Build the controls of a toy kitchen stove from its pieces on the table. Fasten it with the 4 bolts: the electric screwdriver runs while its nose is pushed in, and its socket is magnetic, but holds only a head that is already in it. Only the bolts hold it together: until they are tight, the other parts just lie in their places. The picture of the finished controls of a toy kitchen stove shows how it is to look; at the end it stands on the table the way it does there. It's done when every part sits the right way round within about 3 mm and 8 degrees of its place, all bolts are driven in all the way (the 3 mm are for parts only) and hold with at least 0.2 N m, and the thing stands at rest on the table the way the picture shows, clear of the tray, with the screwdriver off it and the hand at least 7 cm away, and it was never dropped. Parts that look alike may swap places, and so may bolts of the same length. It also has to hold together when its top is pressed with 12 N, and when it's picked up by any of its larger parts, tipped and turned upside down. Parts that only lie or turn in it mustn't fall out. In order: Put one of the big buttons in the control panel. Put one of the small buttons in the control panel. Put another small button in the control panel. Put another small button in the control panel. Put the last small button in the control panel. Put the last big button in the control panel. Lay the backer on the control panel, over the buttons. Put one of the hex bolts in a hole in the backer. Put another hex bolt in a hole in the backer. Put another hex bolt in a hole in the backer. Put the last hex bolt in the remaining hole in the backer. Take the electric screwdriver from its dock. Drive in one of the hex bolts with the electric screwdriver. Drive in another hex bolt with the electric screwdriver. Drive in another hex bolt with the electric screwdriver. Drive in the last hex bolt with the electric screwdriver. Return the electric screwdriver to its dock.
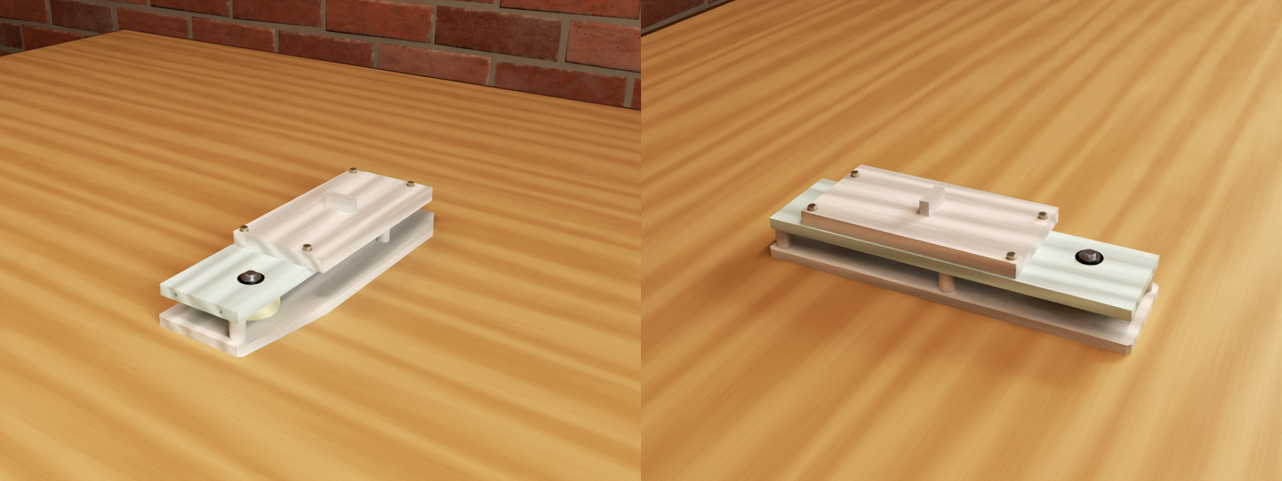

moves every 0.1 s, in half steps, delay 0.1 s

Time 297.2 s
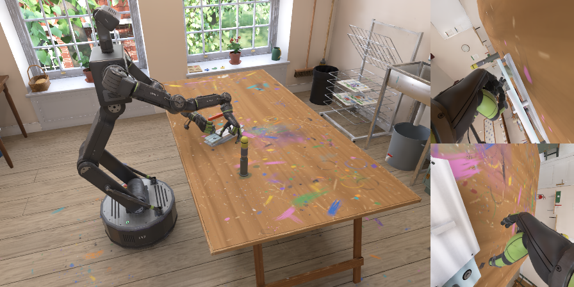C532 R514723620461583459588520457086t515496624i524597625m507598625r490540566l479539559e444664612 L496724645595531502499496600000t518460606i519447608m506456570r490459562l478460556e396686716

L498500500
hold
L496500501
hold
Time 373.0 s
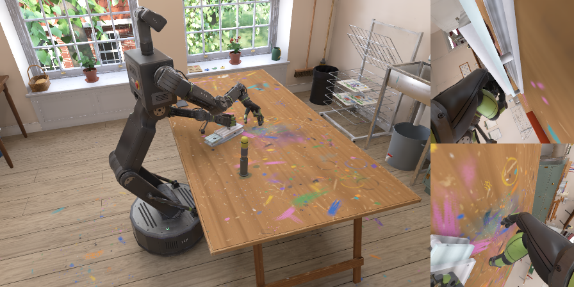C532 R552723663498568427591531526086t515496624i524597625m507598625r490540566l479539559e498673623 L523725672566531568429497570000t518459606i519447608m507456570r490459562l479461557e404702685

hold
hold
hold
L498498498
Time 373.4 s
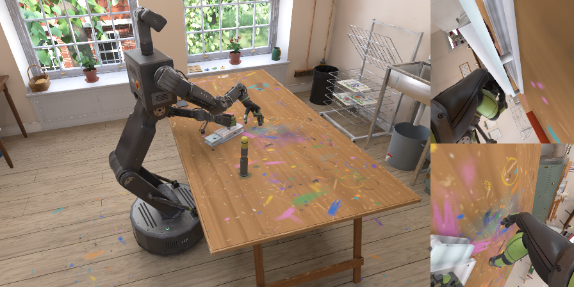C532 R552723663498568427591531526086t515496624i524597625m507598625r490540566l479539559e498673623 L523725672566531568429497570000t518459606i519447608m507456570r490459562l479461557e404702685

hold
hold
L498500498
hold
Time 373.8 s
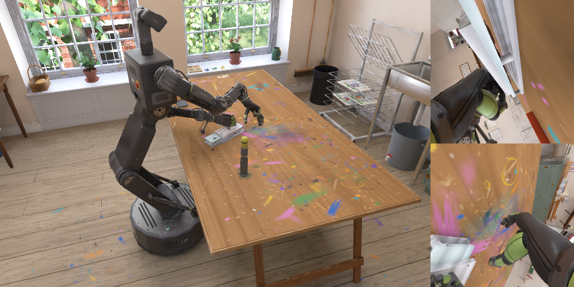C532 R552723663498568427591531526086t515496624i524597625m507598625r490540566l479539559e498673623 L523725672566531568429497570000t518459606i519447608m507456570r490459562l479461557e404702685

hold
hold
hold
hold
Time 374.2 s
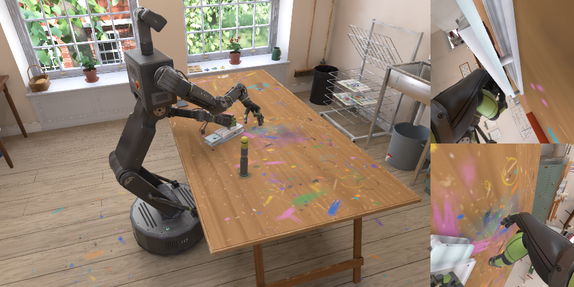C532 R552723663498568427591531526086t515496624i524597625m507598625r490540566l479539559e498673623 L523725672566531568429497570000t518459606i519447608m507456570r490459562l479461557e404702685

hold
Le497500490
hold
L498498500
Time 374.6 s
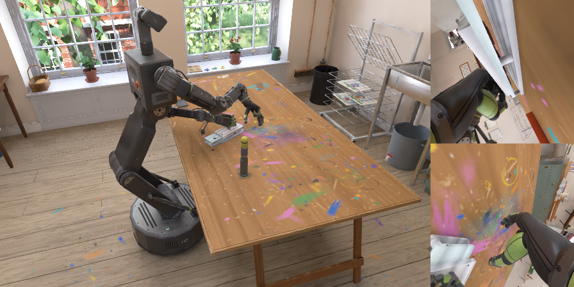C532 R552723663498568427591531526086t515496624i524597625m507598625r490540566l479539559e498673623 L523725672566531568429497570000t518459606i519447608m507456570r490459562l479461557e404702684

hold
hold
hold
hold
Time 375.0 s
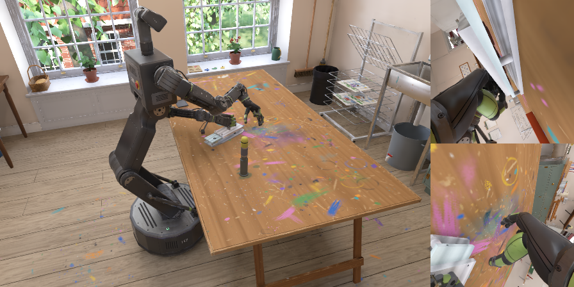C532 R552723663498568427591531526086t515496624i524597625m507598625r490540566l479539559e498673623 L523725672566531568429497570000t518459606i519447608m507456570r490459562l479461557e404702683

hold
hold
hold
hold
